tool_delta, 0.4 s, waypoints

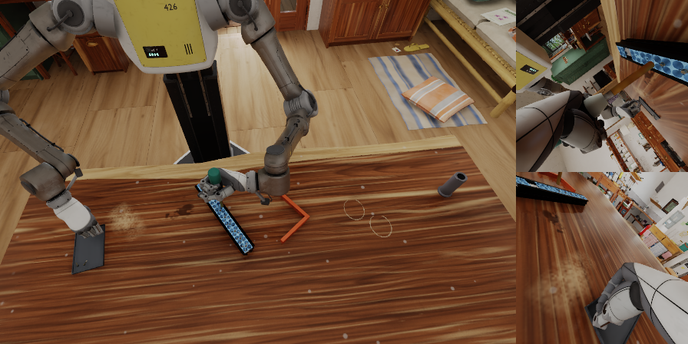R -566 846 351, -8 100 2, 72 7 -69, 0, tips 19 45 122, 20 57 123, 7 48 72, -11 45 64. L -187 681 369, -77 3 -63, 63 -3 -77, 0, tips 22 -64 116, 22 -41 73, 6 -40 73, -10 -37 66. Base. Camera 869, -2 83 56, 100 2 0

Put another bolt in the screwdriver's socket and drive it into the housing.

R521508491498483492500t500503498i500498499m500500500r500500500 L500500500500501500500t501493495i501494488m500490491r499492493 B500500500
